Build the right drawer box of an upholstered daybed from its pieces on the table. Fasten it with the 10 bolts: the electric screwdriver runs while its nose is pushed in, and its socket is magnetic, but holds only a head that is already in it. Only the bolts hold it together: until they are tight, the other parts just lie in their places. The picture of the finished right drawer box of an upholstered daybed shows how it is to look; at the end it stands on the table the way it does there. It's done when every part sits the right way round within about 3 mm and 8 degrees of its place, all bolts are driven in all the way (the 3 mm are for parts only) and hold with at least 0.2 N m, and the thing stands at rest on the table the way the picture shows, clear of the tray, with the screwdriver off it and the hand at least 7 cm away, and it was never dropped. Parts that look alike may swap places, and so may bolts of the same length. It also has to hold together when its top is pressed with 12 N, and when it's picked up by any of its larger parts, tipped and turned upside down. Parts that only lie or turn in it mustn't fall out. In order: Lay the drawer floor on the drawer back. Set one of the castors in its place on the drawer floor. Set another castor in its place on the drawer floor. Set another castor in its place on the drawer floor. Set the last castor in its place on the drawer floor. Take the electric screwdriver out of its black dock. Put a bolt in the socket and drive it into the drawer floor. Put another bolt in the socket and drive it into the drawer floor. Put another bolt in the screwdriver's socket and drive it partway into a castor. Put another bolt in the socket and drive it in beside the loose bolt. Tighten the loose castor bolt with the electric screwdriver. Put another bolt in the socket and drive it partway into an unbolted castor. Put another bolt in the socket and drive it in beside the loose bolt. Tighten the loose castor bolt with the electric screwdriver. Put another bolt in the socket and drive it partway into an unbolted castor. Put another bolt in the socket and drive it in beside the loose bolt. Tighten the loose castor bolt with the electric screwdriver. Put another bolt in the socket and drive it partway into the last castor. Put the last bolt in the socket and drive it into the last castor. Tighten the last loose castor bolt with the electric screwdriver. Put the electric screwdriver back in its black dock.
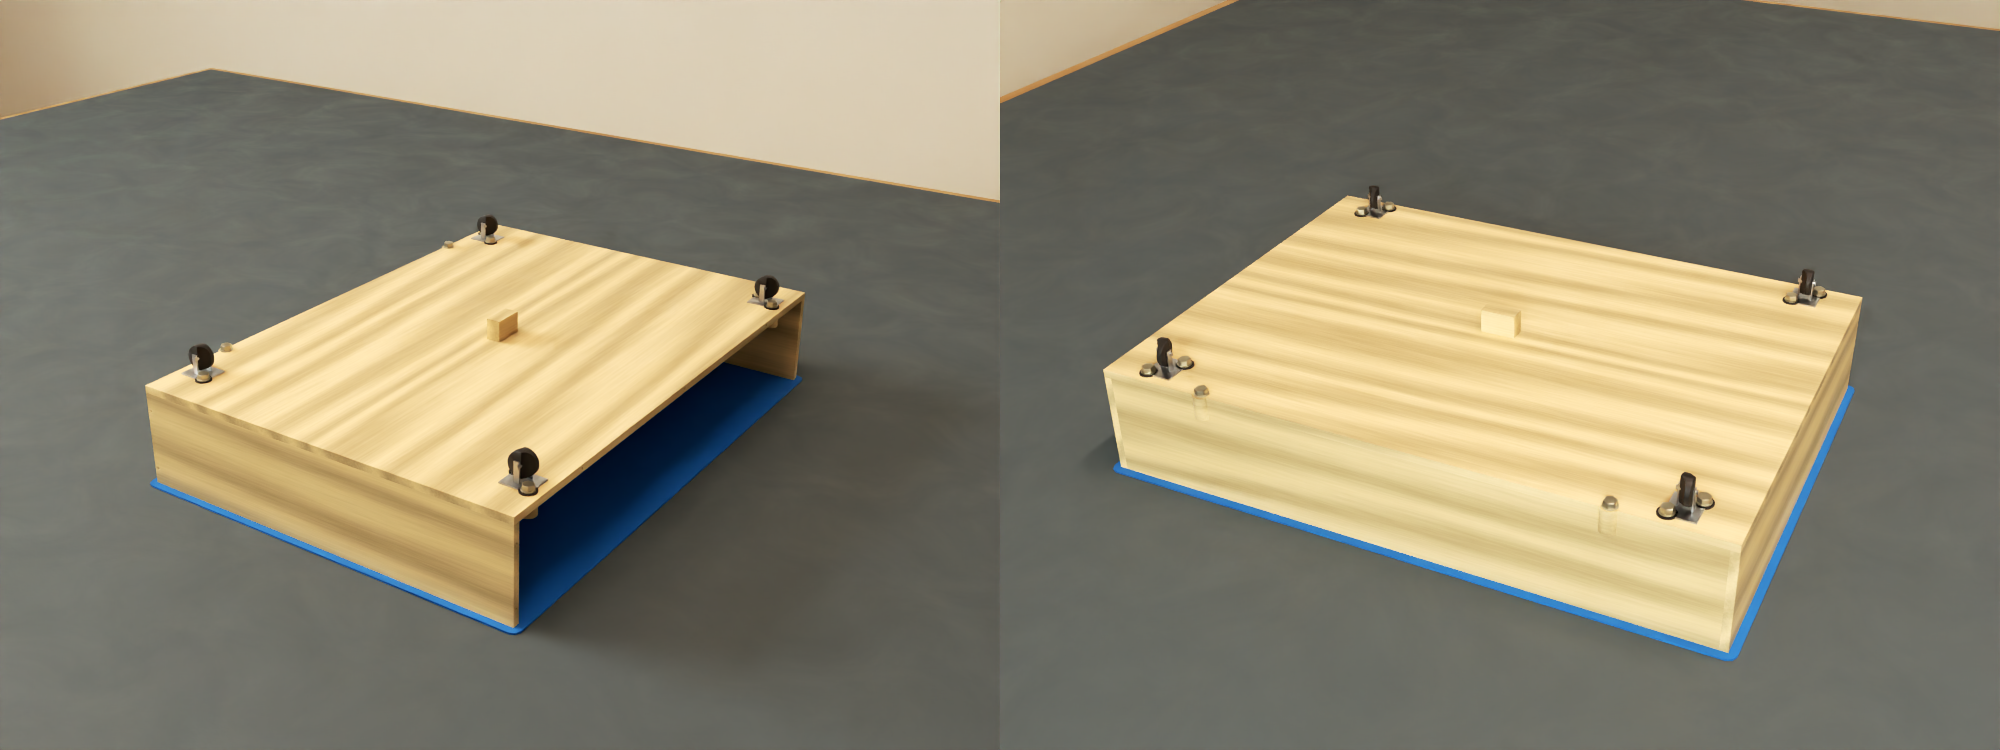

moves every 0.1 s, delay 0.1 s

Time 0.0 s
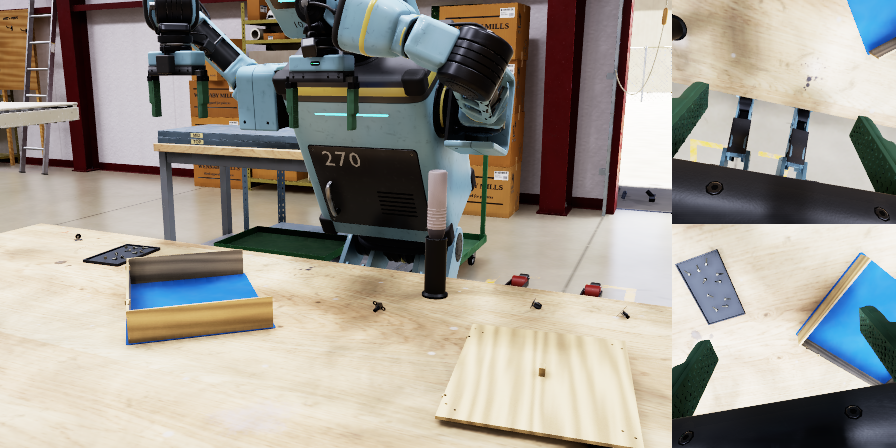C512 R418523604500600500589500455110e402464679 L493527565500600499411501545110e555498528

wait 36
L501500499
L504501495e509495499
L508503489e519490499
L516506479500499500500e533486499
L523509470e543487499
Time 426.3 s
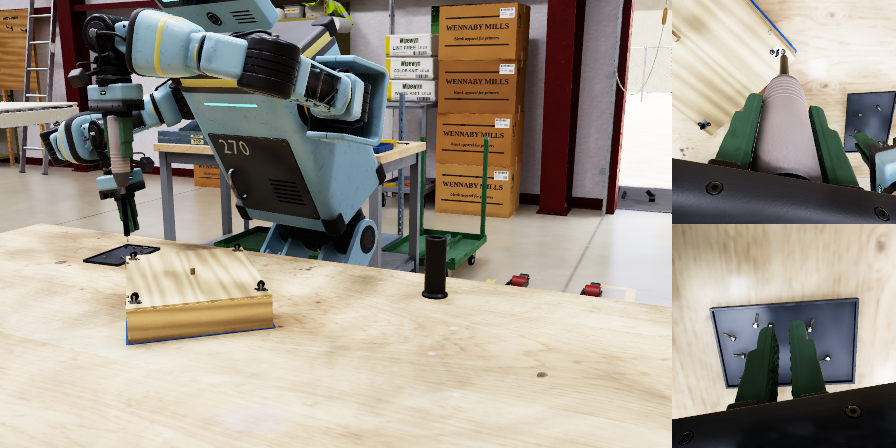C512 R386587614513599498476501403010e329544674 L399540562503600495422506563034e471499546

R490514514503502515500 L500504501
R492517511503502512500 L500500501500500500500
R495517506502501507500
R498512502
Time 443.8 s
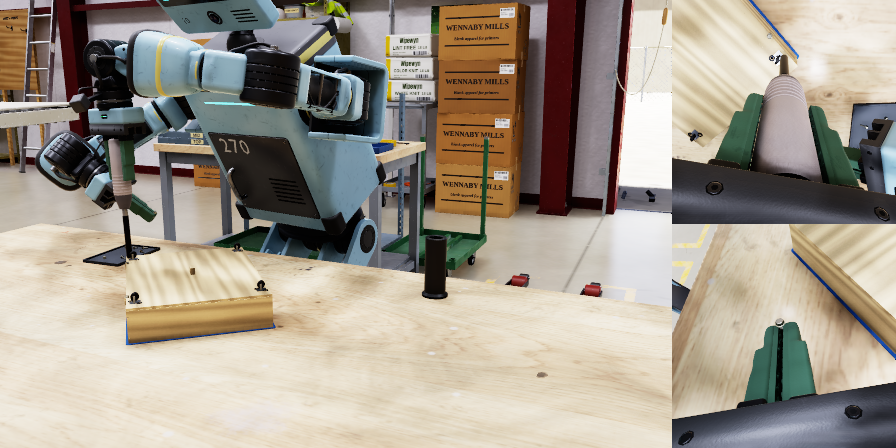C512 R404574594580559489486500401002e337558671 L399549562504600496422506562034e471504545

L500501500
hold
hold
L499485501
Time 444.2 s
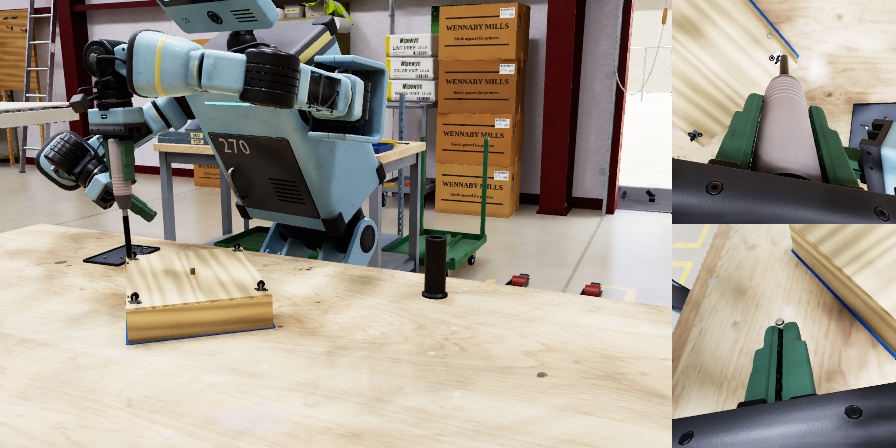C512 R404574594580559489486500401002e337558671 L399549562504600496422506562034e471504545

L498462503
L504457511500500503500
L512471521501500507500
L519483528502500511500e526494492
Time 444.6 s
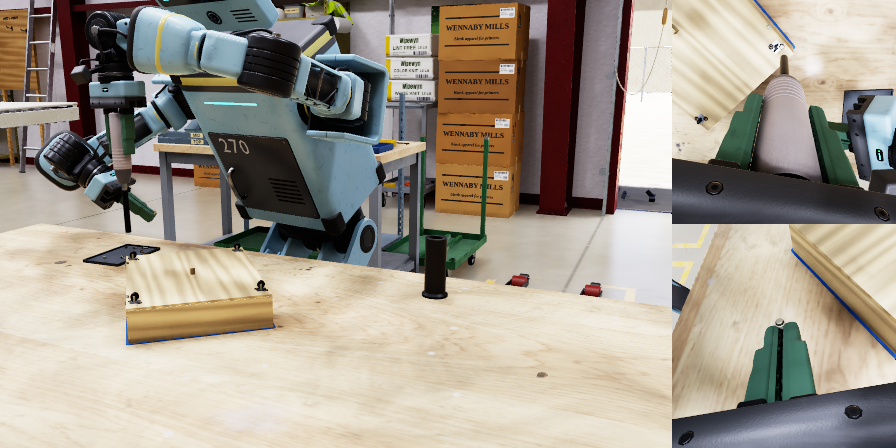C512 R404574594580559489486500401002e337558671 L400536566500600496422503562034e471498546

Re499499499 L523488532503500513500
L526490534503500513500
L526489536503500513500
L524493534503500512500
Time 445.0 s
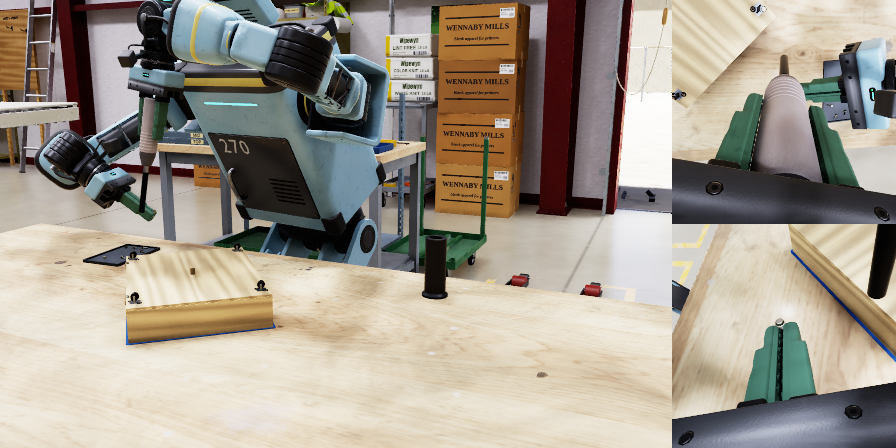C512 R404574594580559489486500401002e337557671 L411531580481598499423486562034e484496542

L521495531503501512500
L513501522503501508500
L504506511502500504500
L499506504
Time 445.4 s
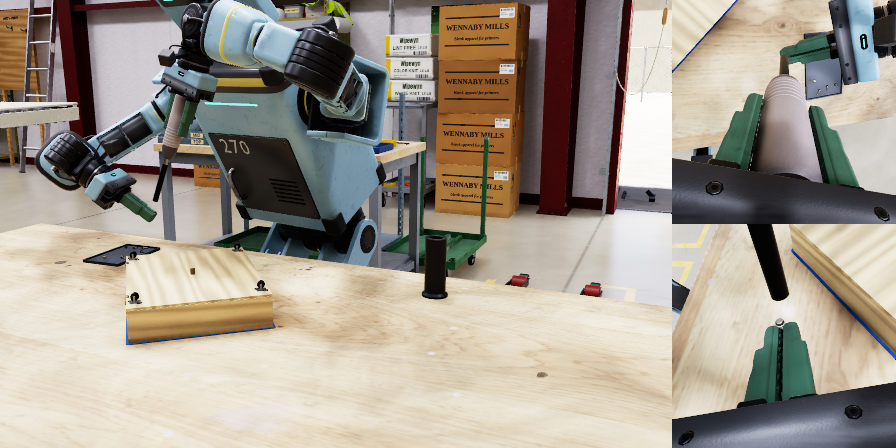C512 R404574594580559489486500401002e337557671 L418531591467594503426472562034e493497540

hold
hold
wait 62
R500498500
R499494499
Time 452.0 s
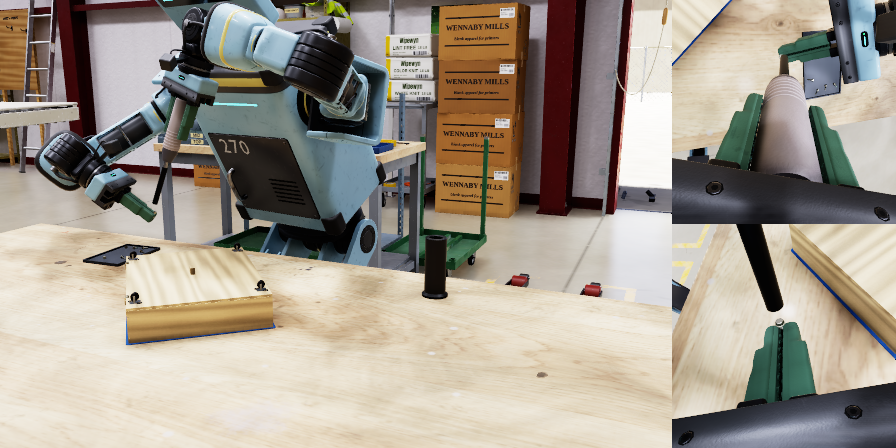C512 R404574594580559489486500401002e337557671 L418532592466594503426471561034e493499540

R500492499
R501491500
R501491500
R500493500
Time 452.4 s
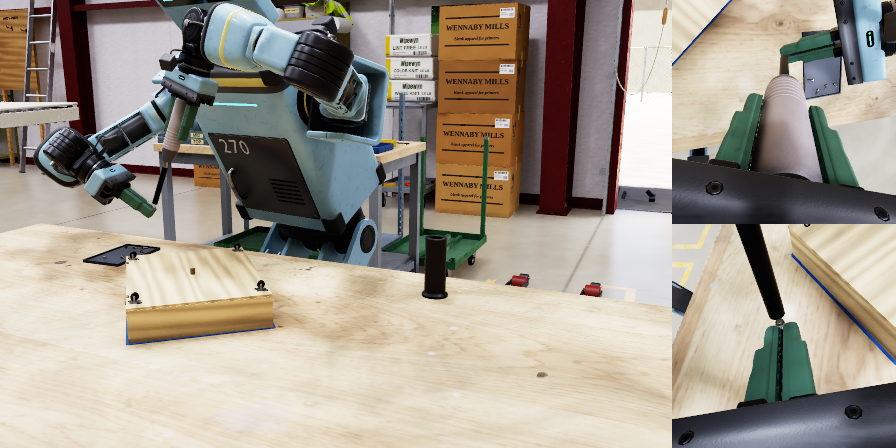C512 R404571594580559489486500401002e336556671 L418532592466594503426471561034e493499540

R501496500 L500499500498503501500
L501500499496510501500
L501501499494516501500
L500501499493517500500
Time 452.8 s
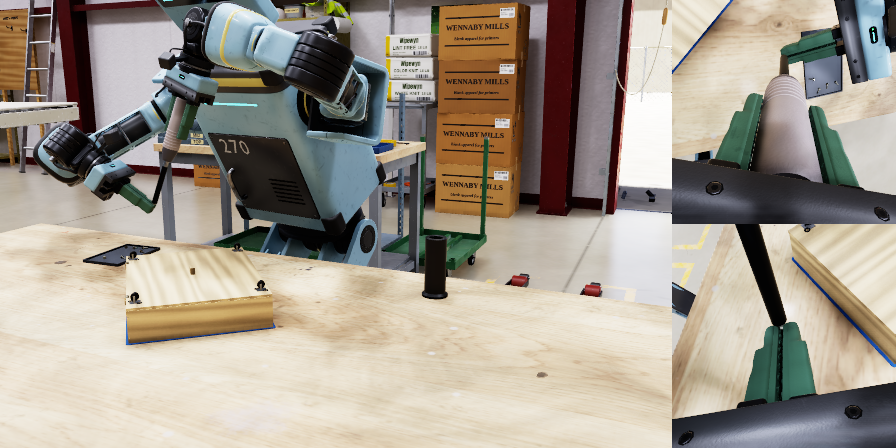C512 R404569594580560489486500401002e336555670 L418532592465594503431472567034e493499540

L500500500493517500500
L500501500493517501500
L500501500493517501500
L500500500494517500500
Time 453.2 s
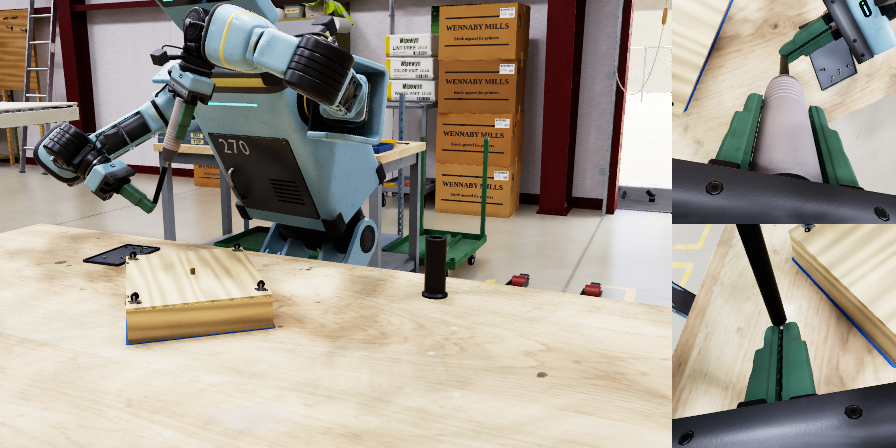C512 R404569594579560489486500401002e336555670 L418532592465594503453479586034e493500540

L499500500494517500500e500500500
R500498500e500499500 L500501500493517501500
L500500500493517501500e500502499
Re501496501 L500500499493517501500
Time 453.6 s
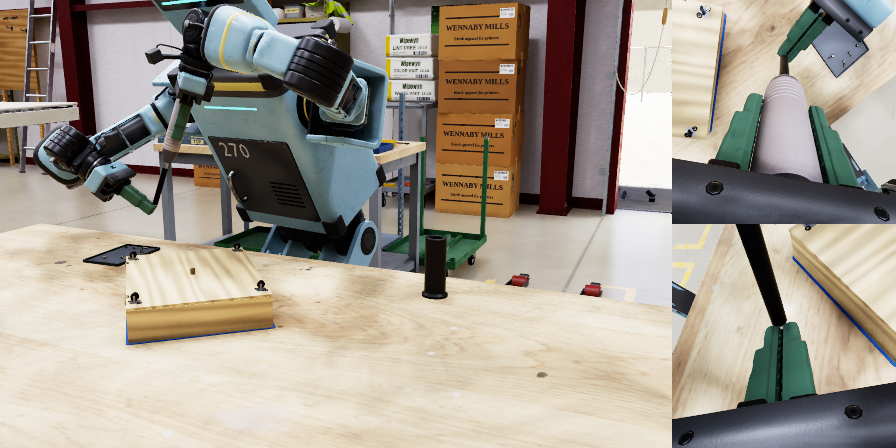C512 R404570594580560489486501401002e336556670 L418532592465594503477488597034e493500540

L500503500494518500500
L499499500494517501500
L500502501496510500500
R501499500 L500500500501497500500
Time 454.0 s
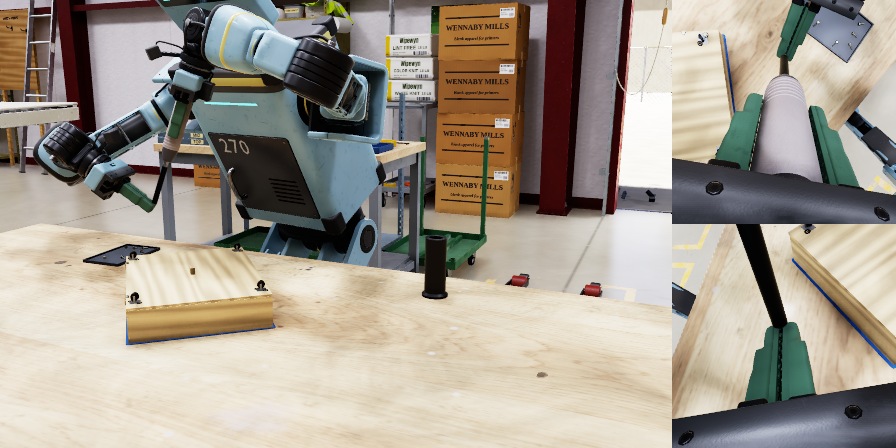C512 R404569594580560489486500401001e336555670 L418532591465593504504498600034e492501540

L500500500505486499500
L500500500507482499500
L500500500505486499500
R499501500 L500500500502493500500
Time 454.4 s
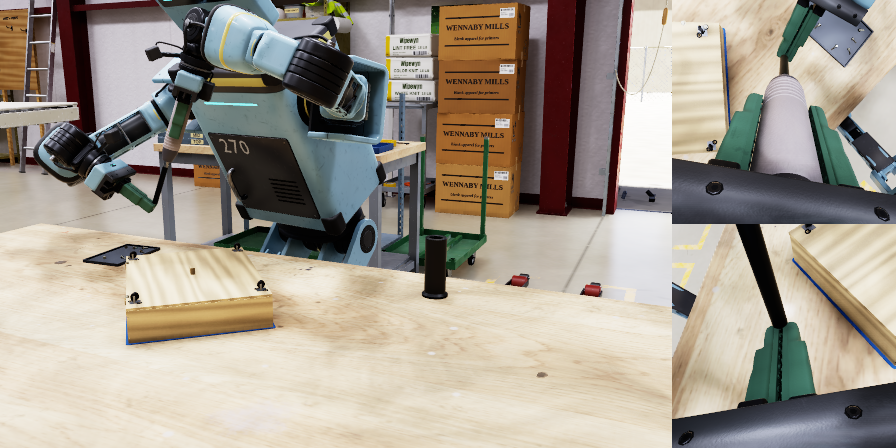C512 R404569594580560489486500401001e336555670 L418532592465594504489492599034e492501540

hold
R499501501
hold
hold
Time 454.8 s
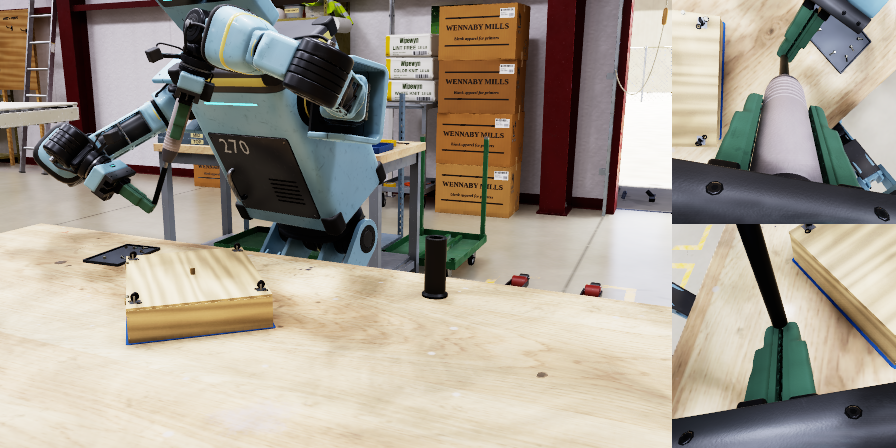C512 R404569594580559489486500401002e336556670 L418532592465593504484490598034e492501540

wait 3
R500501500
hold
hold
R499501501
hold
hold
R500501500
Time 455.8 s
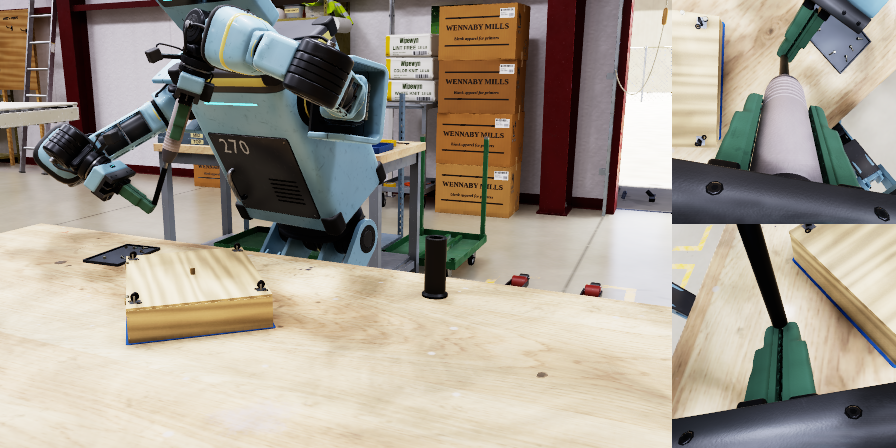C512 R404570594580559489486500401002e336556670 L418532592465593504484490598034e492501540

hold
R501499500 L501498499498503500500
R501497500 L501498499497506500500
L500498499498505500500
hold
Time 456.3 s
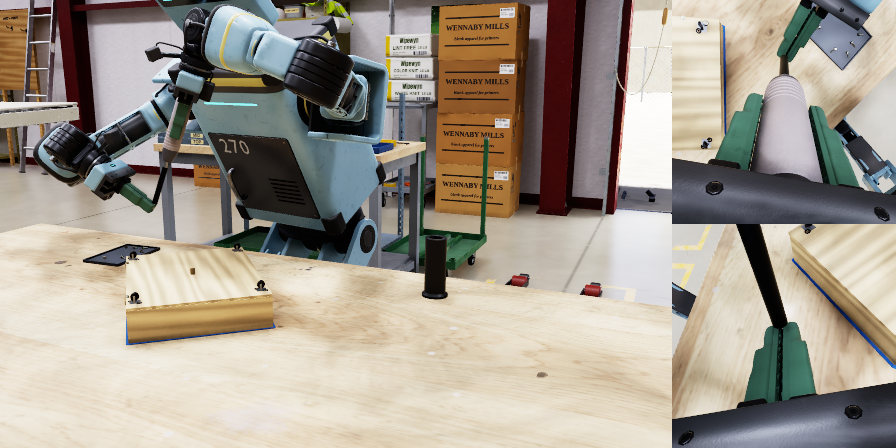C512 R404569594580559489486500401001e336555670 L418532591465594504489492599034e492501540

R501499500 L500500500
hold
hold
hold
hold
hold
hold
hold
R500499500
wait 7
R501500500500500500515
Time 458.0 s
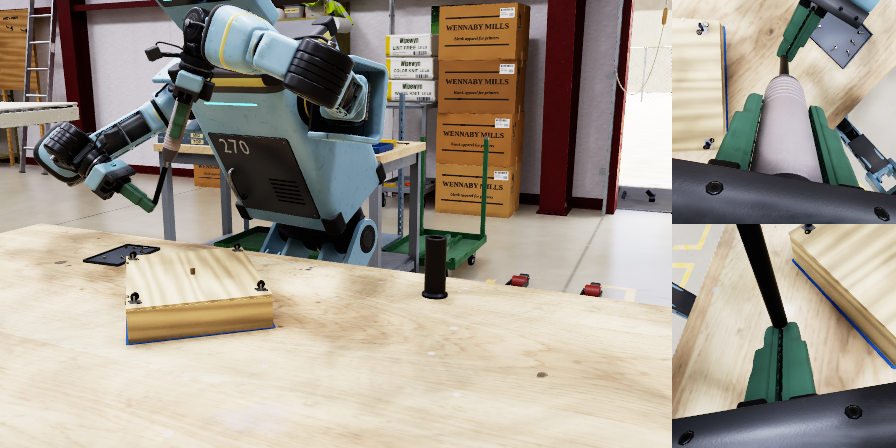C512 R404569593580560489486500401002e336555670 L418532591465594504490492599034e492501540

R501500500500500500509
hold
hold
R499500501
